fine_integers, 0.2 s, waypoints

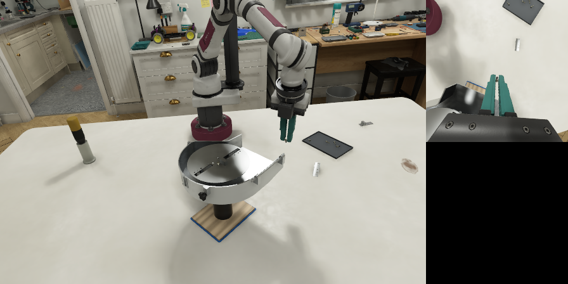R 369 216 195, -21 4 -98, 49 87 -7, 6. Camera 993 50 613, -83 -4 -56, 1 100 -9
36944,21601,19491,-7481,-28274,211,600

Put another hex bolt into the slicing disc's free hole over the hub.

39414,16825,21617,-8705,-29442,767,1
